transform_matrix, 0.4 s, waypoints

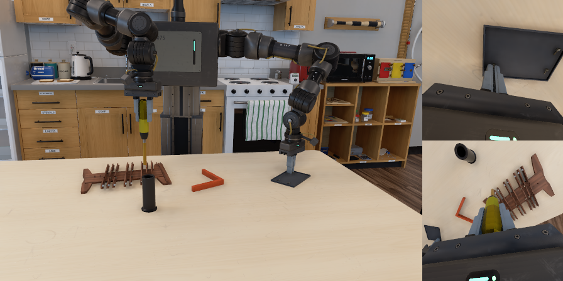R 541 -58 257, 0 0 -100, -17 -99 0, 29. L 337 481 15, 0 0 -100, 71 -70 0, 2. Base. Camera 1677 187 503, -96 -2 -27, -3 100 2
right matrix: 0.985 -0.171 0.000 0.541 -0.171 -0.985 0.000 -0.058 0.000 0.000 -1.000 0.257; gripper: 0.029
left matrix: 0.703 0.711 -0.002 0.337 0.711 -0.703 0.003 0.481 0.001 -0.004 -1.000 0.015; gripper: 0.002
base: 0.000 0.000 0.000

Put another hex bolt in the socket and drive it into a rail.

right gripper: 0.000
left matrix: 0.703 0.711 -0.002 0.338 0.711 -0.703 0.004 0.479 0.002 -0.004 -1.000 0.024; gripper: 0.000
